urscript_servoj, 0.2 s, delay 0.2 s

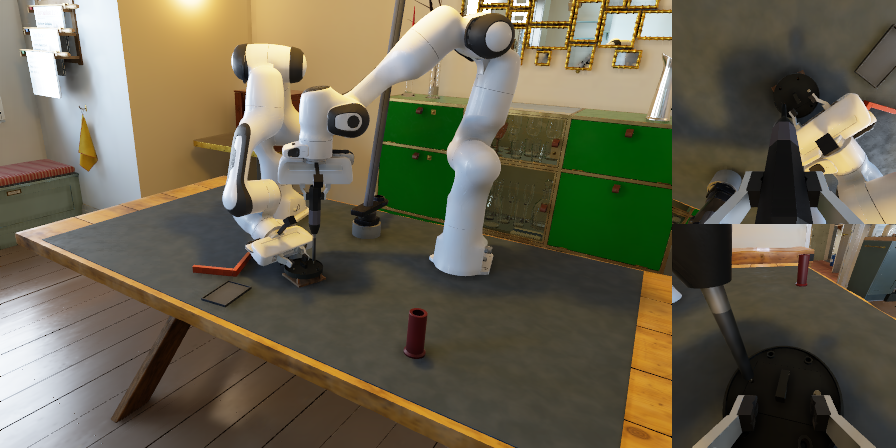R joints 38 29 -5 144 132 67 7, 396 -1 47, 16 93 -34, 99 -17 0, 44. L joints 56 -10 -10 145 -2 45 88, 368 37 242, 0 -1 -100, 64 -77 1, 32. Camera 1394 772 633, -79 -51 -35, -55 83 3
servoj([0.6717, 0.5128, -0.0811, 2.5052, 2.3010, 1.1701, 0.1267]) # right
rq_move(115) # right
servoj([0.9744, -0.1771, -0.1671, 2.5232, -0.0368, 0.7941, 1.5332]) # left
rq_move(154) # left

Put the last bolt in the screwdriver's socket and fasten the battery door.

servoj([0.6720, 0.5167, -0.0808, 2.5037, 2.3008, 1.1675, 0.1285]) # right
servoj([0.9739, -0.1720, -0.1669, 2.5257, -0.0350, 0.7864, 1.5312]) # left
rq_move(255) # left
